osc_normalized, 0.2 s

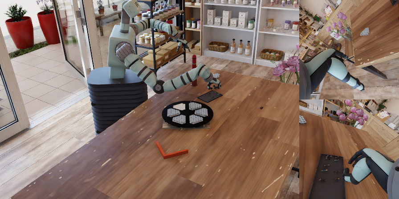R 645 -295 68, -5 25 -97, 100 9 -3, 8, tips 14 25 90, 15 54 92, 5 37 62. L 501 262 145, 0 1 -100, -98 17 0, 61, tips 13 11 103, 13 -89 104, 5 -37 62. Base. Camera 302 -2095 1007, -4 88 -48, 100 1 -7

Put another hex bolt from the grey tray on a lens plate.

[0.000, -0.003, -0.170, 0.000, 0.000, 0.000, 0.81, 0.000, 0.000, 0.000, 0.000, 0.000, 0.000, 0.000, 0.000, 0.000, 0.000, 0.000, 0.000, 0.000, 0.000, 0.000, -0.51, 0.000, 0.000, 0.000, 0.000, 0.000, 0.000, 0.000, 0.000, 0.000, 0.000, 0.000, 0.000]
